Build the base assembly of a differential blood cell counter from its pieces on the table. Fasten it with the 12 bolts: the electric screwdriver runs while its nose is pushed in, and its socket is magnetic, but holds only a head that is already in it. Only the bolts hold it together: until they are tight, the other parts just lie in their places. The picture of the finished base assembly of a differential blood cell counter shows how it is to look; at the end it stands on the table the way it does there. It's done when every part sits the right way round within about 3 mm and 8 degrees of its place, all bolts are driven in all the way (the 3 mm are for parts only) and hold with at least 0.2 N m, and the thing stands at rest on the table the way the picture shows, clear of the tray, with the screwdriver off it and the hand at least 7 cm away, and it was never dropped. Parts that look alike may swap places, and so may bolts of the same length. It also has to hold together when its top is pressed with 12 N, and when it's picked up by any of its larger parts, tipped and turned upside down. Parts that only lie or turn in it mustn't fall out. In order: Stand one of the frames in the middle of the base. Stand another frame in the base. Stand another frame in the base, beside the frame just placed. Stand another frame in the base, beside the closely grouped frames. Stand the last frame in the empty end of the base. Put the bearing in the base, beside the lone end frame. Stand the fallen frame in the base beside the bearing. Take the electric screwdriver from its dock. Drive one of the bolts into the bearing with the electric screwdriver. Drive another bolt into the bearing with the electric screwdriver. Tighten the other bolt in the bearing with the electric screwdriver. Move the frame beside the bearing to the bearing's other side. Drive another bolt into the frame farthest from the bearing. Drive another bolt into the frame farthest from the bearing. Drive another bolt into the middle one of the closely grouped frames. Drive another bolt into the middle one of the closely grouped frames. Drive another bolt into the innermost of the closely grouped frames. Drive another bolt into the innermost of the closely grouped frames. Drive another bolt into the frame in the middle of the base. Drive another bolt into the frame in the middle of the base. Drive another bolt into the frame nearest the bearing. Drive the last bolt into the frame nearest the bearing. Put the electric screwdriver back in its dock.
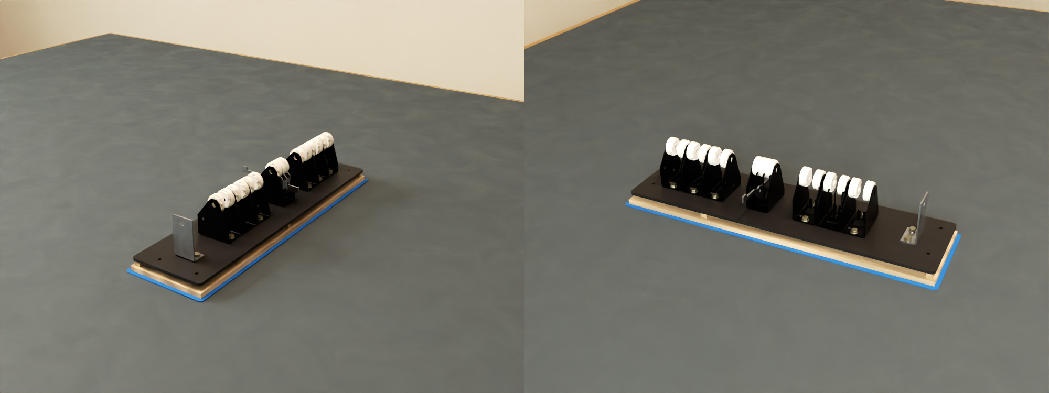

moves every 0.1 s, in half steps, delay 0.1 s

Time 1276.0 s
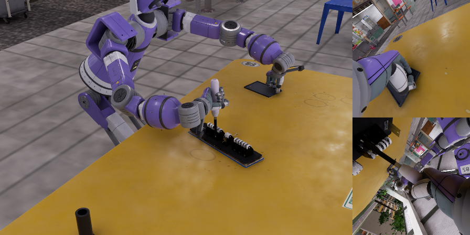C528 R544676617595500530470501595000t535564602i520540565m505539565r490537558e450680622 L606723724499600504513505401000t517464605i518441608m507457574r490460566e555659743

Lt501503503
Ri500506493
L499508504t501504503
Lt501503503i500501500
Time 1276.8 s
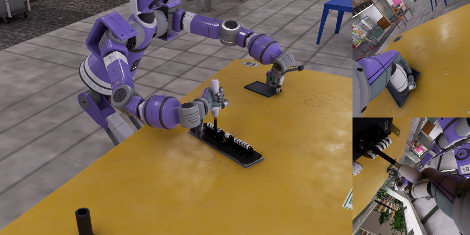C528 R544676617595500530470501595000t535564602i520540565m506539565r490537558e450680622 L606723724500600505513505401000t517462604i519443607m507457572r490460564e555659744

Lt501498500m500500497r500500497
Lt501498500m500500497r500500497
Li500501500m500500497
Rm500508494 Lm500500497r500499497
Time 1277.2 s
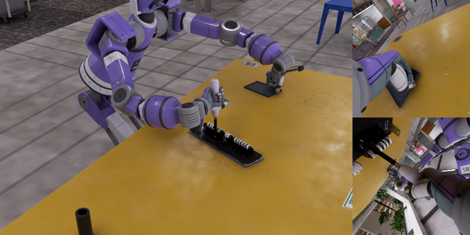C528 R544676617595500530470501595000t535564602i520540565m505539565r490538558e450680622 L606724724499600505513505401000t518460604i519445606m507457568r490460561e555659744

Ri501506493 Lt500498500i500502500m500500497
Lm500500497r500499497
Lm500500497
Lt501497499i501503499m500499498r500499498
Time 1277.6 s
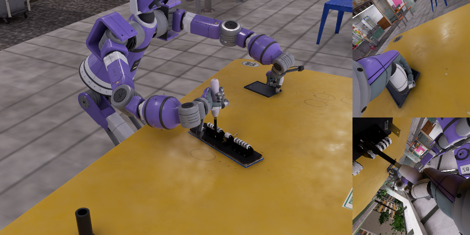C528 R544676617595500530470501595000t535564602i520540565m505539565r490537558e450680622 L606724724499600505513505401000t517460605i519446606m507457565r490458557e555659744

hold
Li500503499m500499499r500499499
Rr500507494 Lm500499499
hold
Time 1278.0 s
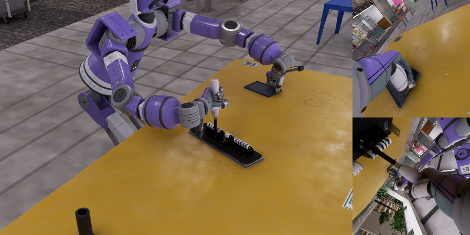C528 R544676617595500530470501595000t535564602i520540565m505539565r490537558e450680622 L606724724499600505513505401000t518460604i519446607m507455563r490457556e555659744

hold
hold
Rm501508495
Rr499507495
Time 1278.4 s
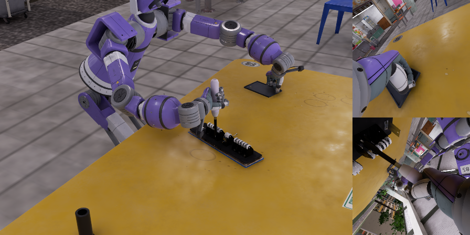C528 R544676617595500530470501595000t535564602i520540565m506539565r491537558e450680622 L606724724499600505513505401000t518460604i519446607m507455563r490457556e555659744

hold
hold
hold
hold
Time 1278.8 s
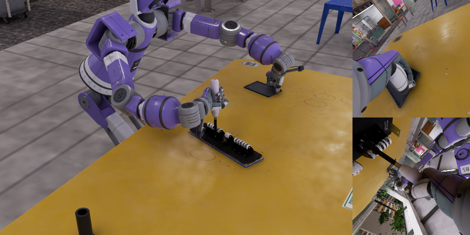C528 R544676617595500530470501595000t535564602i520540565m505539565r490537558e450680622 L606724724499600505513505401000t518460604i519446607m507455563r490457556e555659744

Rm499508495
hold
hold
hold
Rr499507496
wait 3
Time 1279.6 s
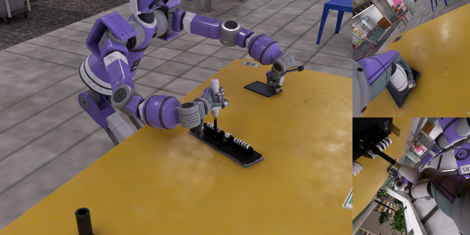C528 R544676617595500530470501595000t535564602i520540565m505539565r490538558e450680622 L606724724499600505513505401000t518460604i519446607m507455563r490457556e555659744

hold
Rr500507495
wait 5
R502500499m501508494
R502502499
R502506501
R503510503
R505512503
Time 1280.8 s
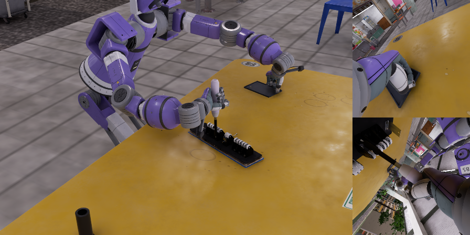C528 R544677617595500530470501595000t535564602i520540565m506539565r490538558e450680623 L606724724499600505513505401000t518460604i519446607m507455563r490457556e555659744

R504510501r499507495
R502506501m499508494 Lt500497500
R501504502
R501504502
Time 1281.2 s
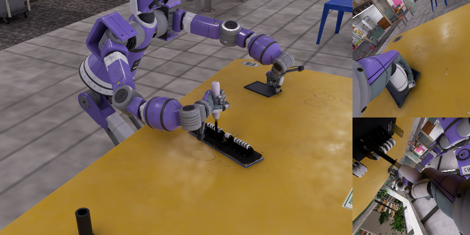C528 R545679617595500530470501595000t535564602i520540565m505539565r490537558e451681623 L606724724499600505513505401000t518459605i519446607m507455563r490457556e555659744

R500504500 Li501503498
R500504500
R501504502 Li501504498
Ri500506493
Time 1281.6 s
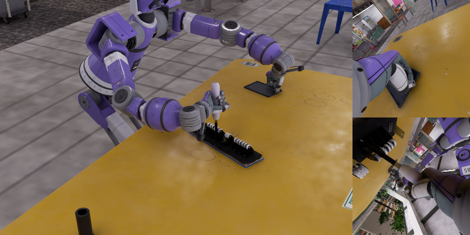C528 R545680617595500530470501595000t535564602i520540565m505539565r490538558e451681623 L606724724499600505513505401000t518459605i519446607m507455563r490457556e555659744

R502504499
hold
hold
Rm501508495
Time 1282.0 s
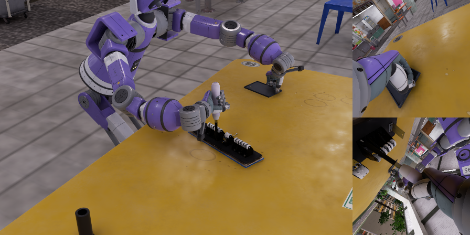C528 R545680617595501530470501595000t535564602i520540565m505539565r490537558e451681623 L606724724499600505513505401000t518459605i519446607m507455563r490457556e555659744

Li500503498
R500504500
Lt501497498
R500506500i501506493
R502508501
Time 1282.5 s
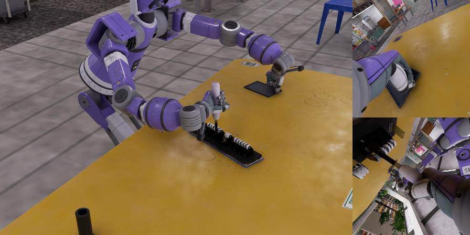C528 R545680617595501530470501595000t535564602i520540565m506539565r490537558e451681623 L606724724499600505513505401000t518459605i519446607m507455563r490457556e555659744

R504510501
R502510501
hold
Rm500508495
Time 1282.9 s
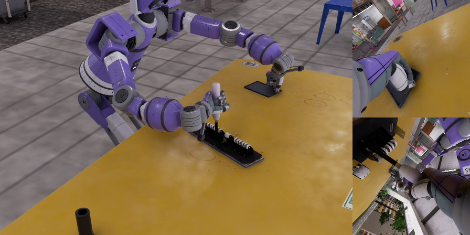C528 R545680617595501530470501595000t535564602i520540565m506539565r490538558e451681623 L606724725499600505513505401000t518459605i519446607m507455563r490457556e555659744

hold
hold
hold
R502506499m499508494
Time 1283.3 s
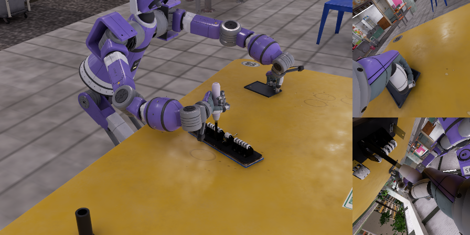C528 R545680617595501530470502595000t535564602i520540565m506539565r490538558e451681623 L606724725499600505513505401000t518459605i519446607m507455563r490457556e555659744

hold
hold
hold
hold
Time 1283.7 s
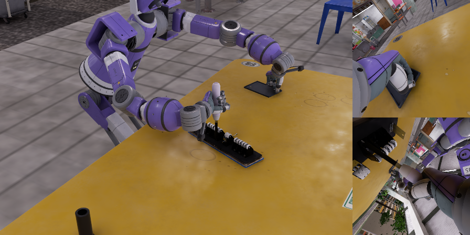C528 R545680617595501530470501595000t535564602i520540565m505539565r490538558e451681623 L606724725499600505513505401000t518459605i519446607m507455563r490457556e555659744

hold
Rm501508495
hold
hold
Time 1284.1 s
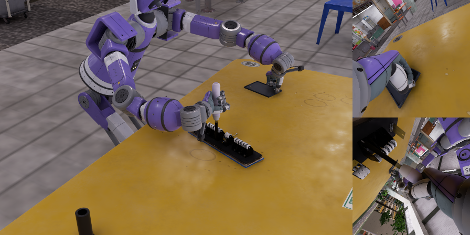C528 R545680617595501530470501595000t535564602i520540565m506539565r490538558e451681623 L606724725499600505513505401000t518459605i519446607m507455563r490457556e555659744

R502506501
hold
hold
hold
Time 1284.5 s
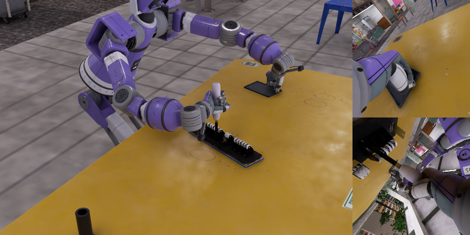C528 R545680617595501530470502595000t535564602i520540565m506539565r490538558e451681623 L606724725499600505513505401000t518459605i519446607m507455563r490457556e555659744

R501506502m500508494
hold
hold
R500508500r500507494
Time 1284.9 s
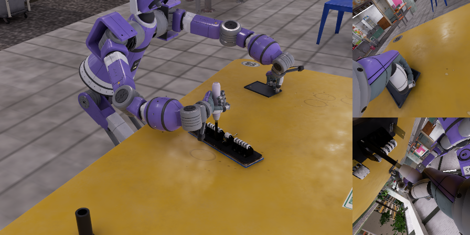C528 R545680618595501530470502595000t535564602i520540565m506539565r490538558e451681623 L606724725499600505513505401000t518459605i519446607m507455563r490457556e555659744

R499508498 Li501503499
hold
R501506498
hold
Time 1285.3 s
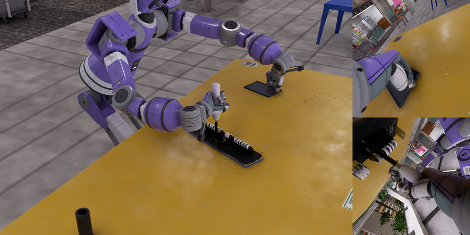C528 R545680617595501530470502595000t535564602i520540565m506539565r490537558e451681623 L606724725499600505513505401000t518459605i519447607m507455563r490457556e555659744

R504506499
hold
R504506501m500508495
R505506503
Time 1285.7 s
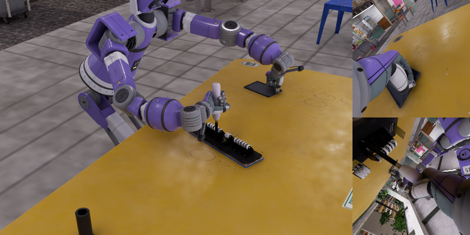C528 R545680617595501530470501595000t535564602i520540565m506539565r490537558e452681623 L606724725499600505513505401000t518459605i520447607m507455563r490457556e555659744

R503508503r499507495
R501508504
hold
R501506504
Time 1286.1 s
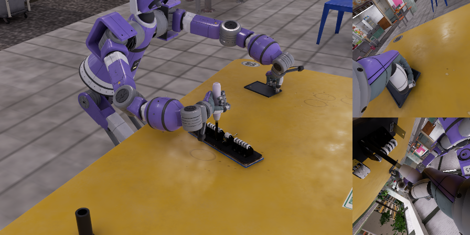C528 R546680618595501530470502595000t535564602i520540565m505539565r490537558e451681623 L606724725499600505513505401000t518459605i520447607m507455563r490457556e555659744

R499506502
Ri501507494
R498504499 Lt500496498
R497502497
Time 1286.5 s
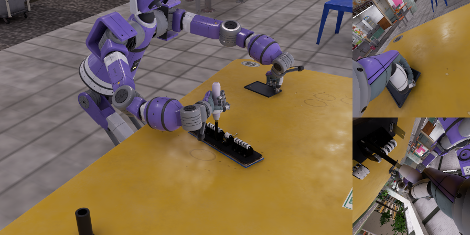C528 R545680618595501530470502595000t535564602i520540565m505539565r490537558e451681623 L606724725499600505513505401000t518459605i520447607m507455563r490457556e555659744

R499500496
hold
Rr500507495
R500504500
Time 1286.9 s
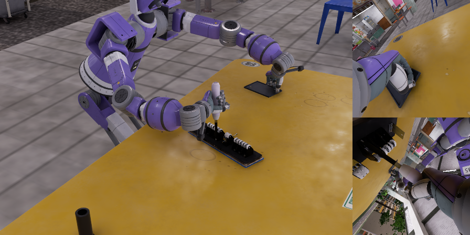C528 R545680617595501530470501595000t535565602i520540565m505539565r490538558e451681623 L606724724499600505513505401000t518459605i520447607m507455563r490457556e555659744

hold
Ri501506493
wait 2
R502506501
R504510501
R504512501
hold
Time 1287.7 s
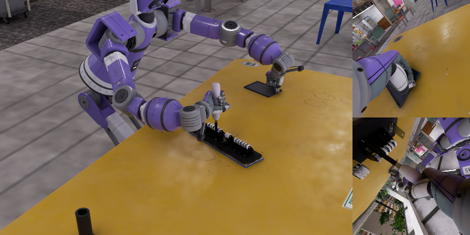C528 R545680617595501530470501595000t535564602i521540565m505539565r490537558e451681623 L606724724500600505513505401000t518459605i520447607m507455563r490457556e555659744

Rr499507495
Lt501496498
hold
Ri500506493
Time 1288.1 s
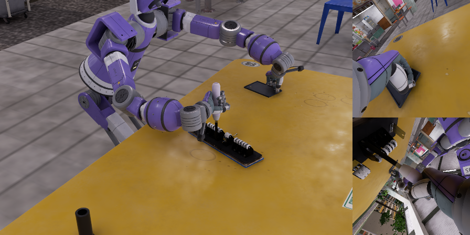C528 R545680617595501530470502595000t535564602i521540565m505539565r490538558e451681623 L606724724499600505513505401000t518459605i520447607m507455563r490457556e555659744

hold
hold
hold
hold
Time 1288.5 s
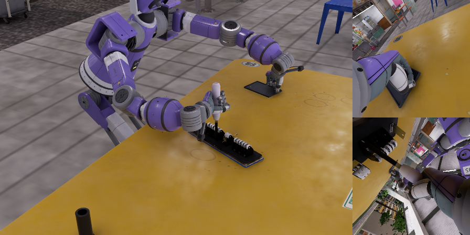C528 R545680617595501530470502595000t535564602i520540565m505539565r490538558e451681623 L606724724499600505513505401000t518459605i520447607m507455563r490457556e555659744

hold
hold
R502506501
hold
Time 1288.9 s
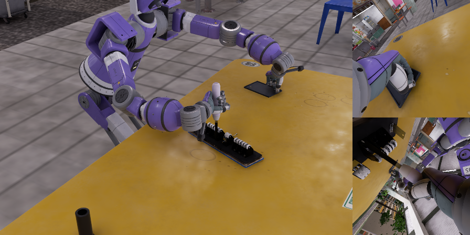C528 R545680617595501530470502595000t535564602i520540565m505539565r490538558e451681623 L606724724499600505513505401000t518459605i520447607m507455563r490457556e555659744

hold
R504506499m500508494
R506506500
Ri501506493
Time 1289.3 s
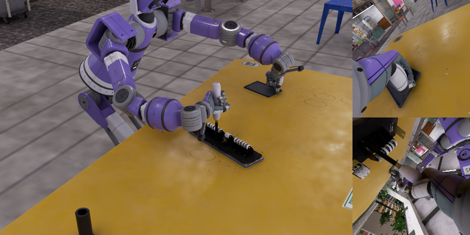C528 R546680617595501530470502595000t535564602i520540565m505539565r490538558e452681623 L606724724499600505513505401000t518459605i520447607m507455563r490457556e555659744

R503508503
hold
R501506504
R499506502 Li500502499
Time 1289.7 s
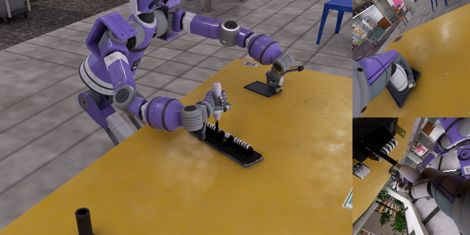C528 R546680618595502530470502595000t535564602i520540565m505539565r490538558e452681623 L606724724499600505513505401000t518459605i520447607m507455563r490457556e555659744

R499506502r500507494
hold
R499506502
R498506501
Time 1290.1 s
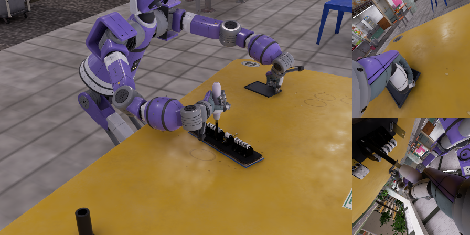C528 R545681618595501530470502595000t535564602i520540565m505539565r490537558e451681623 L606724724499600505513505401000t518459605i519446607m507455563r490457556e555659744

R498502499
hold
R499502498
R499502498
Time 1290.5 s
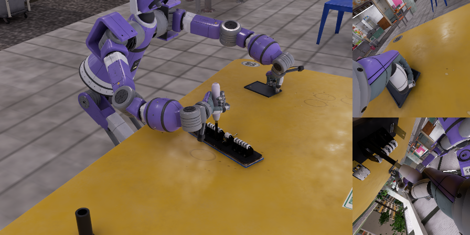C528 R545681618595501530470502595000t535564602i520540565m505539565r490537558e451681623 L606724724499600505513505401000t518459605i519446607m507455563r490457556e555659744

R499502498
R499504496m500508495
Rr499507495
R501502498
